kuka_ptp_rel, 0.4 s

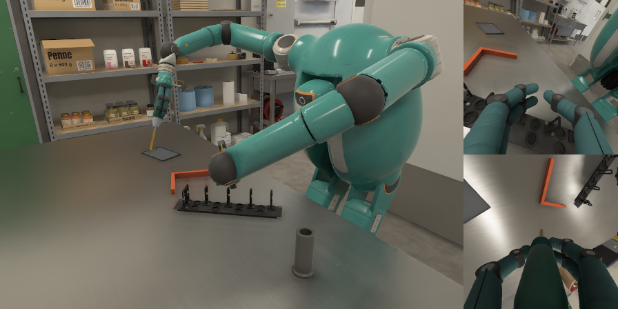R joints 69 101 -63 102 -63 49 111, 506 -394 973, 40 36 -85, 6 91 41, 26, tips 0 -23 145, 12 20 146, -12 21 146. L joints 92 38 -101 67 -13 69 170, 434 -10 861, -53 -70 -47, -84 48 23, 8, tips 0 13 146, 12 -12 147, -12 -12 147. Torso joints 458. Base. Camera 889 732 1259, -48 -80 -36, -85 52 -2

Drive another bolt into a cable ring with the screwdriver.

R: PTP_REL {A1 12.77, A2 -16.22, A3 1.36, A4 -6.46, A5 -12.88, A6 21.78, A7 0.01}
R: GRIP(11.0)
L: PTP_REL {A1 -0.80, A2 -0.76, A3 -0.23, A4 -1.09, A5 0.22, A6 0.41, A7 -0.43}
L: GRIP(8.1)
SET_torso({t1 2.8})
